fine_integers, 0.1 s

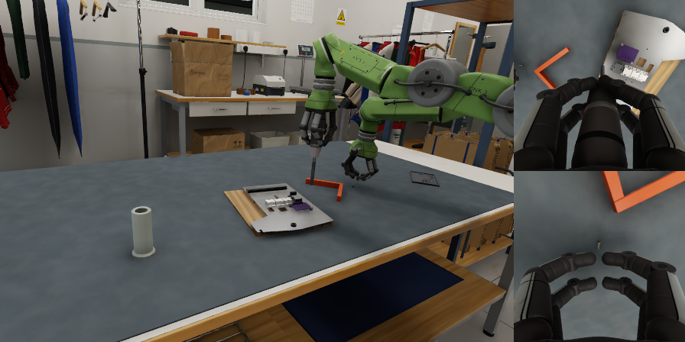R 627 6 29, 8 -1 -100, 94 33 7, 6, tips 19 -11 131, 18 11 130, -18 11 131, -18 -11 131. L 572 272 200, 0 1 -100, -16 99 1, 1, tips 22 6 142, 18 -11 144, -18 -9 144, -18 16 145. Base. Camera -128 909 404, 81 -50 -31, -51 -86 6
62675,619,2922,17784,24962,553,578,1858,-1087,13059,1842,1091,13044,-1842,1079,13084,-1842,-1113,13061,57198,27181,19981,2455,-31296,-142,65,2175,602,14217,1842,-1062,14375,-1842,-934,14366,-1842,1622,14493,0,0,0

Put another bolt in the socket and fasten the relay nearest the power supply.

62763,631,2320,17677,25044,537,568,1860,-1096,13062,1842,1039,13065,-1842,1088,13080,-1842,-1122,13057,57191,27171,20109,2456,-31302,-147,0,1839,-444,13681,1842,1240,13096,-1842,1194,13088,-1842,-1111,13092,-1,-10,-1
